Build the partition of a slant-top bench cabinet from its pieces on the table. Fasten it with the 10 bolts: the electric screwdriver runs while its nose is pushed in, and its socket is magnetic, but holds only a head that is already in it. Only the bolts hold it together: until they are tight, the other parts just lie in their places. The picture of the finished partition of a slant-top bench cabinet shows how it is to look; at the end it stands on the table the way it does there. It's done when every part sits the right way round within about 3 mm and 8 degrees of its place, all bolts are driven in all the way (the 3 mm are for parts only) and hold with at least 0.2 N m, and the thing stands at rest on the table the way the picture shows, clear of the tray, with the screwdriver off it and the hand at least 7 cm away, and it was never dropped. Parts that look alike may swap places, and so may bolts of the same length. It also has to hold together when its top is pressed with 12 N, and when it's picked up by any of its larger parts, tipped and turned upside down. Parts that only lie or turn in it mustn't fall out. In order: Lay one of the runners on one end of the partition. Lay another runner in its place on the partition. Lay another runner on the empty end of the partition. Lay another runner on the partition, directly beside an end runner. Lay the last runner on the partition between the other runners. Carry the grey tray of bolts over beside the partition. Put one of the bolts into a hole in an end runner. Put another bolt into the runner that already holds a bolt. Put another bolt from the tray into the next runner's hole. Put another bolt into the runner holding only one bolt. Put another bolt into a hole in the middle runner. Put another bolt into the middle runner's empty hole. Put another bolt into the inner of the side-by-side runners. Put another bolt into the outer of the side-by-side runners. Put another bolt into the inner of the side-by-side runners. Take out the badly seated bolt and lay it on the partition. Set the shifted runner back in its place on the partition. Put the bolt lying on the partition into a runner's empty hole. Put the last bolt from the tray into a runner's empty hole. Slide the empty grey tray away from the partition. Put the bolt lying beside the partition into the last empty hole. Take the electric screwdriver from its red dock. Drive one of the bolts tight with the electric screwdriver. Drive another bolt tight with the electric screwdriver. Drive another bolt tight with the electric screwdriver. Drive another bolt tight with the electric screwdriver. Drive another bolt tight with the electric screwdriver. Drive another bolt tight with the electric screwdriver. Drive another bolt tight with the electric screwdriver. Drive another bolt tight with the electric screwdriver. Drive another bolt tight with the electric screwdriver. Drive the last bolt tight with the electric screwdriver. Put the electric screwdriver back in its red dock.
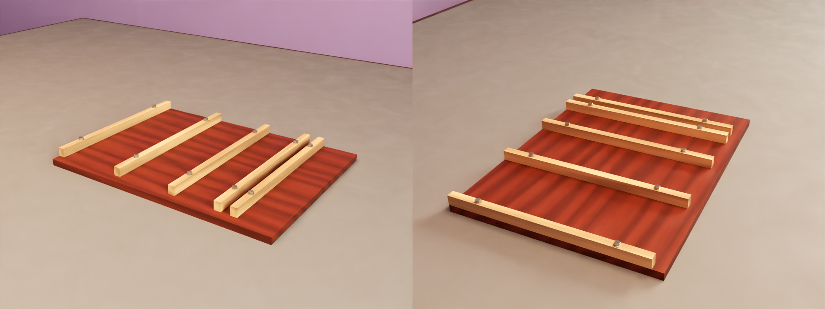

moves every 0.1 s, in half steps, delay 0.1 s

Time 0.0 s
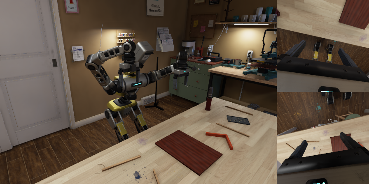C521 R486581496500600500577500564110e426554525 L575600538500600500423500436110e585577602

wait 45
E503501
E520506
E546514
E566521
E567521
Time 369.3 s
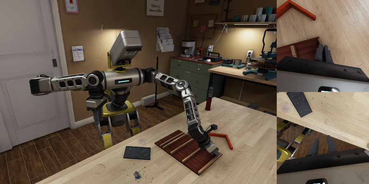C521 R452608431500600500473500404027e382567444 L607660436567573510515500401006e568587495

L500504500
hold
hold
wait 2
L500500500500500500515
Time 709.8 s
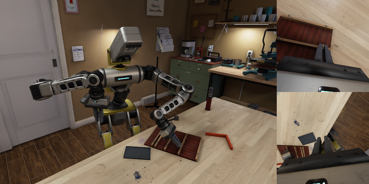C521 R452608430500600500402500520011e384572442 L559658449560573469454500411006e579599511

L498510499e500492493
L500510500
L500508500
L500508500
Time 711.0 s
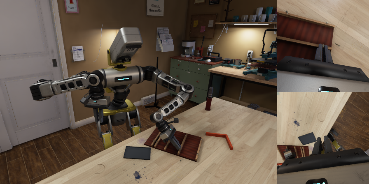C521 R452608430500600500402500520011e384572442 L559662449560573469454500411006e578598510

L500500500498500499515
L500500500498500499505
L500500500500500500500
L500500500
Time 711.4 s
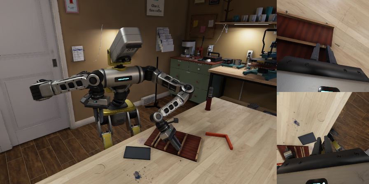C521 R452608430500600500402500520011e384572442 L559662449561573468454499411011e578598510

hold
hold
hold
hold
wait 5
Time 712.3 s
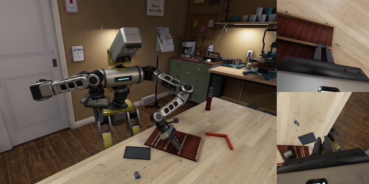C521 R452608430500600500402500520011e384572442 L559662449561573468454499411011e578598510

hold
hold
hold
hold
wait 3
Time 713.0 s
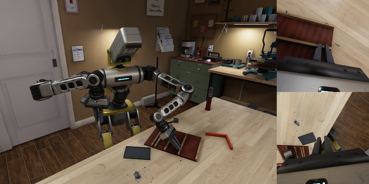C521 R452608430500600500402500520011e384572442 L559662449561573468454499411011e578598510

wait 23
R503504502500496500500 L500496500
R511510504500488500500 L500490500
R526524508500474500522 L502478501
R543540513500458500500 L501464503501500503500
R559552518500444500540 L499450509500496507500
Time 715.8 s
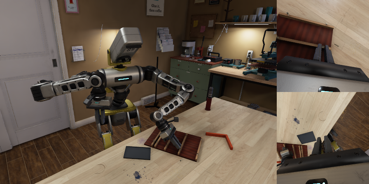C521 R455610431500600500400500510019e386573441 L559659449561573468454499411011e579597510

R569558521500436500538 L498440520500490516500
R574560524500432500540 L497428530499484525500
R573562526500430500537 L496418539501478535500
R574562524500428500511 L495412545504472541500
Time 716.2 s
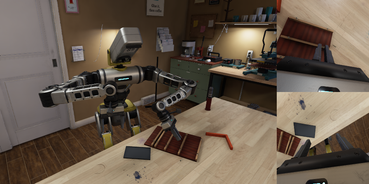C521 R471624437500600500409500457108e402580435 L558644455551581473463493407011e585589517

R576564520499428497500e570524490 L493412549506468545500
R576566520499430497500 L492414551509466544500
R574566524500430500500 L492416555510466543500e520454546
R569560524500432500500e570528503 L492418555511466541500
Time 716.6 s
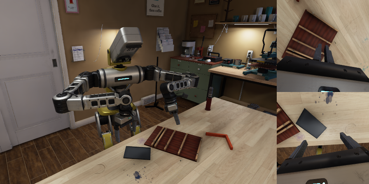C521 R486637441500600500439500421110e414584433 L557627464530594485485489402011e589583524

R563554522499438497500 L488424549513468537500e511454536
R551546520501450498500e550526505 L488440537513474530500
R537528512499464497500 L492454523509480521500e502470520
R520520505500480500500 L496478516506488513500
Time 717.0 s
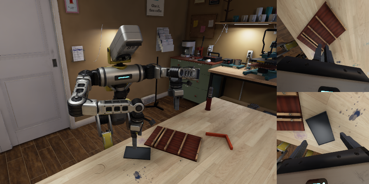C521 R500650446500600500484500401110e430591435 L554610475504600497511497401011e592573533

R510502499500492500500 L500486504503494506500
hold
L500502500
hold
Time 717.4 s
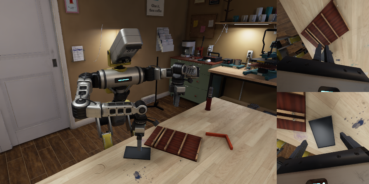C521 R502651446500600500491500400110e431592435 L554607476500600500516500401011e592572534

hold
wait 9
R500506500
R497512501
R495524501
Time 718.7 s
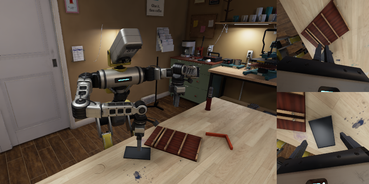C521 R502651446500600500490500400110e431592435 L554607476500600500516500401011e592572534

R490536501
R487542502
R487544502
R491538499
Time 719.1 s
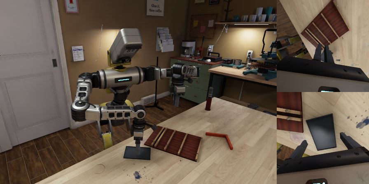C521 R500659447500600500490500400110e429596436 L554607476500600500516500401011e592572534

R494532499
R498526499
R500522500
R501514498
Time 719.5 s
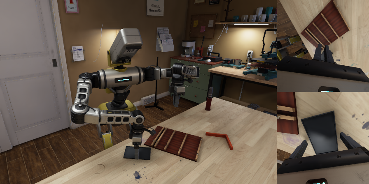C521 R499666447500600500490500400110e428599436 L554607476500600500516500401011e592572534

R501510498
R501506498
hold
hold
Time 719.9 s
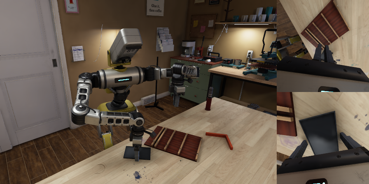C521 R499668446500600500490500400110e429600436 L554607476500600500516500401011e592572534

R500500500500500500460
R500500500500500500460
R499500497498500499460
R499500497498500499490
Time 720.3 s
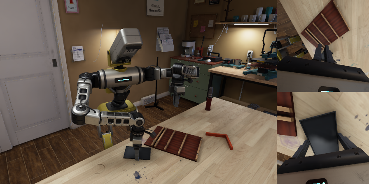C521 R499668446500600500490501400096e429600436 L554607476500600500516500401011e592572534

R499500497498500499490
R499500497500500500490
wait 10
R498496499
R498494499
R496490495
R492486491
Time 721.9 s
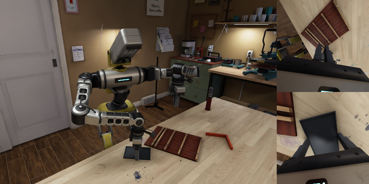C521 R499668446500600501491501400096e429600436 L554607476500600500516500401011e592572534

R486486485
R480490479
R476486473
R476486470
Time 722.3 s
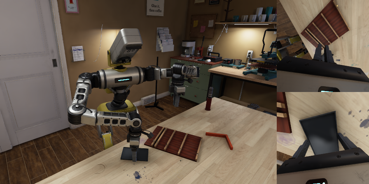C521 R495667442500600501490501400096e423599436 L554607476500600500516500401011e592572534

R474492469
R473498471
R477500475
R481500480
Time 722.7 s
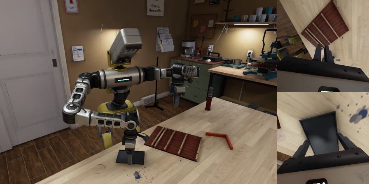C521 R489667435501600501490501400096e418598435 L554607476500600500516500401011e592572534

R488500489
R494500494
R498500499
R500498500
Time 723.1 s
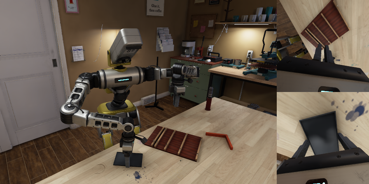C521 R487668433501600501490501400096e416598435 L554607476500600500516500401011e592572534

hold
hold
R500496500
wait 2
R500502500498500499514
hold
R499502502
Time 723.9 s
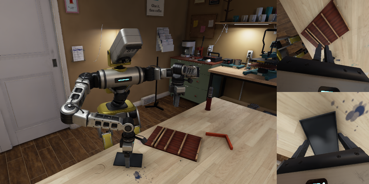C521 R488668433501600500490500400110e416598435 L554607476500600500516500401011e592572534

hold
hold
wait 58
R500498500
R500490500
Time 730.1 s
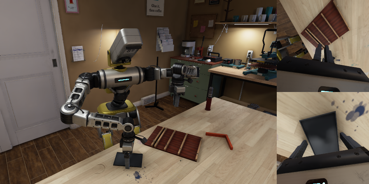C521 R487668434501600500490500400110e416598435 L554607476500600500516500401011e592572534

R500478500
R500464500
R497452498
R486442497
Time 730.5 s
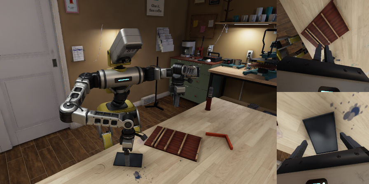C521 R487662434501600500490500400110e416596435 L554607476500600500516500401011e592572534

R474432497
R462426494
R450424495
R441424494
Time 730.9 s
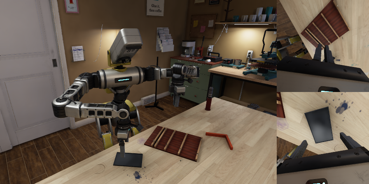C521 R479645432501600499490500400110e406587434 L554607476500600500516500401011e592572534

R438420495
R440414496
R442412497
R443414495e453458517
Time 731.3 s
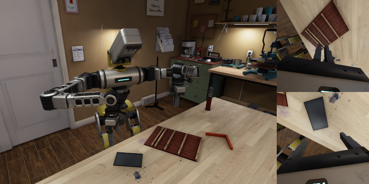C521 R468629431501600499490499400110e396581436 L554607476500600500516500401011e592572534

R445420496 Le500500500
R447426495e461470519
R455438497
R469454498
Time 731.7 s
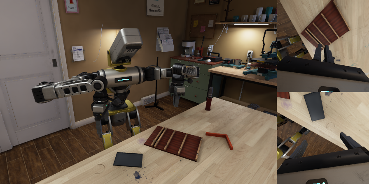C521 R456612430501600499491500400110e386574441 L554607476500600500516500401011e592572534

R481478501
R494492499
hold
hold
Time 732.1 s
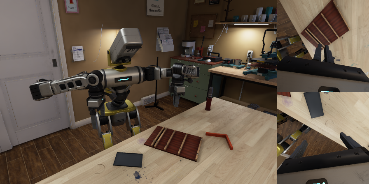C521 R452607430501600500490500400110e383572442 L554607476500600500516500401011e592572534

R500500500
hold
R503500499 L502500501 B499500505
R513500498500496500500 L507500508500496500500 B495500518
R529500498500492500500 L516500523500492500500 B489500535
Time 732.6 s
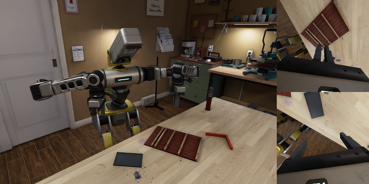C521 R454607430501600500492500400110e384572442 L555607478500600500517500401011e592572535

R544498501500488500500 L525500541500490500500 B485499550
R550498504499488502500 L526500545500488500500 B482499560
R542500503499490502500 L519500538500488500500 B481499565
R529500505500492500500 L512498527500492500500 B480499565
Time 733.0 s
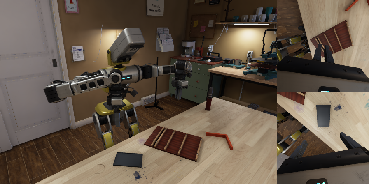C521 R478607437500600500516500401110e404571435 L564608507500600500540500408011e590573566

L502498513 B482499559
R493500499500502500500 L497500494500502500500 B485499549
R478502491500506500500 L493500476500506500500 B490499535
R463502485501510499500 L491500460501510499500 B495500519
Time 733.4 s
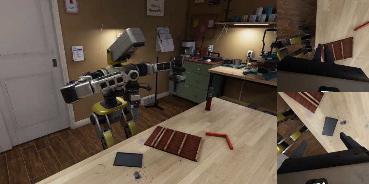C521 R492607448500600500533500406110e424571432 L565607532500600499556499417011e578573599

R455502483502512499500 L490500454502512499500 B499500510
R467500488500510500500 L492502465500508500500 B501500515
R492500496500502500500 L497500490 B501500524
R508500504 L503500507 B500500522
